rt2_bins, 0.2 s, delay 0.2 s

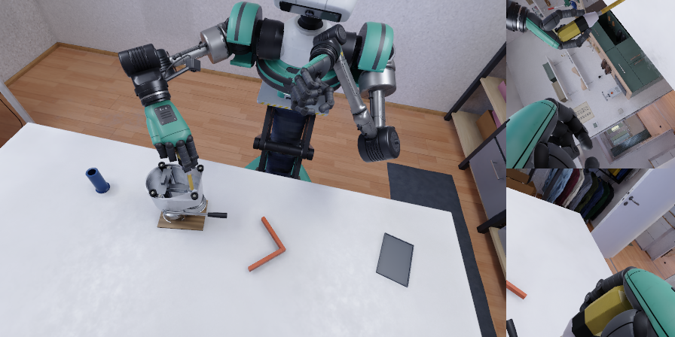R 574 -211 360, 13 9 -99, 70 70 15, 26, tips 15 24 124, 23 66 125, 6 64 125, -10 44 56, -22 42 51. L 448 60 458, 85 49 -19, -50 87 3, 2, tips 17 -35 107, 18 -59 108, 7 -44 74, -10 -40 66, -21 -39 60. Base. Camera 925 -1 851, -60 -9 -80, -22 97 5

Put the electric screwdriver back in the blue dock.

0 124 94 134 128 128 122 225 128 128 128 128 128 128 128 128 128 128 128 128 128 128 128 128 128 128 128 128 128 251 128 128 128 128 128 128 128 128 128 128 128 128 128 128 128 128 128 128
